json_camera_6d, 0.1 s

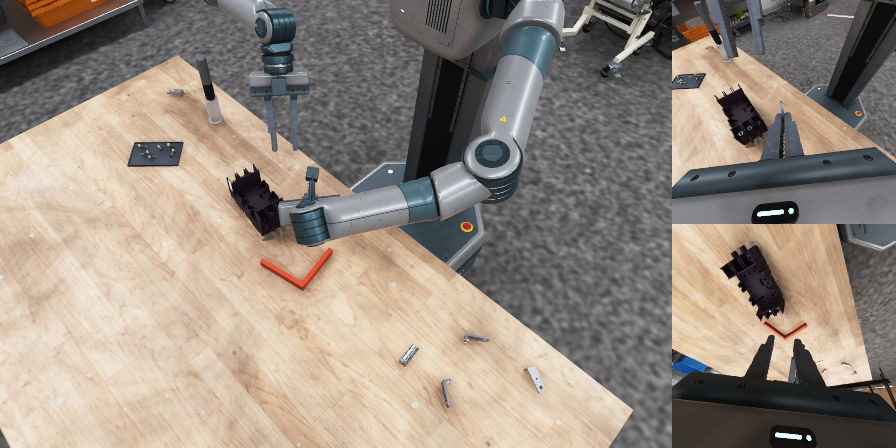R -120 -185 1163, 3 90 43, 100 -5 3, 36. L -60 -61 1170, -6 -23 97, 99 -11 3, 4. Base. Camera 1083, 0 -59 -81
{"right": {"position": [-0.120, -0.185, 1.163], "rotation": [-0.050, -0.430, 0.901, 0.998, -0.053, 0.030], "gripper": 0.036}, "left": {"position": [-0.060, -0.061, 1.170], "rotation": [-0.104, -0.966, -0.237, 0.993, -0.114, 0.031], "gripper": 0.004}, "base": [0.000, 0.000, 0.000]}

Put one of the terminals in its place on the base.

{"right": {"position": [-0.119, -0.164, 1.175], "rotation": [-0.061, -0.422, 0.904, 0.998, -0.056, 0.041], "gripper": 0.036}, "left": {"position": [-0.108, -0.091, 1.171], "rotation": [-0.047, -0.920, -0.389, 0.997, -0.069, 0.042], "gripper": 0.000}, "base": [0.000, 0.000, 0.000]}
